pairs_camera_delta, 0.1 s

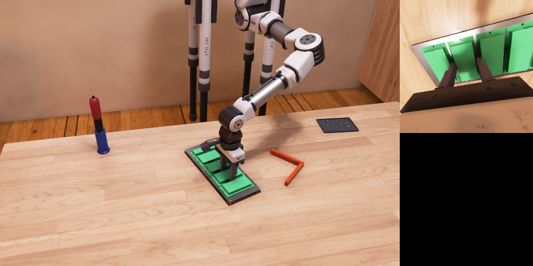R 97 137 1273, 0 81 59, -49 -52 70, 47. Base. Camera 894, 0 -81 -59

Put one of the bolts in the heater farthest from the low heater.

position x=-1 y=-7 z=-6 | base forward=+0 left=+0 turn_left=+0.0
